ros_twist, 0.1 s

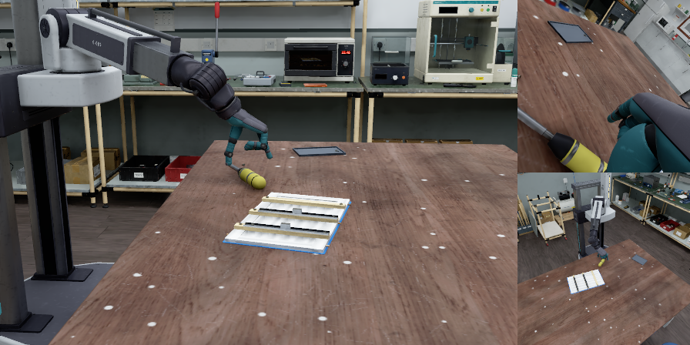R 605 -303 826, 0 0 -100, 88 48 0, 64, tips 15 -10 122, 16 103 119, 6 36 87, -9 32 79, -18 33 71. Base. Camera 745 -1701 1165, -8 96 -26, 100 8 0

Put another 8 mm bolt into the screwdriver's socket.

twist: {linear: {x: -0.006, y: 0.039, z: 0.001}, angular: {x: -0.02, y: 0.03, z: 0.13}}
gripper: {position: 0.061}
thumb: {thumb_x: 0.005, thumb_y: 0.029, thumb_z: 0.000}
index: {index_x: 0.000, index_y: -0.026, index_z: 0.010}
middle: {middle_x: 0.000, middle_y: 0.000, middle_z: 0.000}
ring: {ring_x: 0.000, ring_y: 0.000, ring_z: 0.000}
little: {little_x: 0.000, little_y: 0.000, little_z: 0.000}
cmd_vel: {linear: {x: 0.000, y: 0.000}, angular: {z: 0.00}}
